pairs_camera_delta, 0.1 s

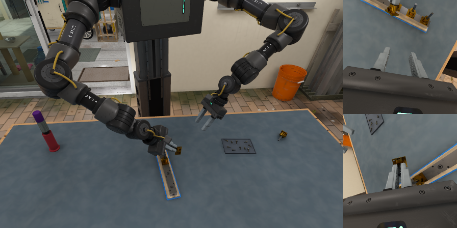R 8 143 879, 61 43 67, -15 89 -43, 7. L 132 44 928, -50 77 39, -42 -61 67, 46. Camera 777, 1 -77 -64

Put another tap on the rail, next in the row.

R: position x=+10 y=+20 z=-13 rotation rx=+8.8 ry=+5.3 rz=+15.8 grip=-7 | L: position x=+57 y=+3 z=+14 rotation rx=+2.4 ry=+0.6 rz=-3.8
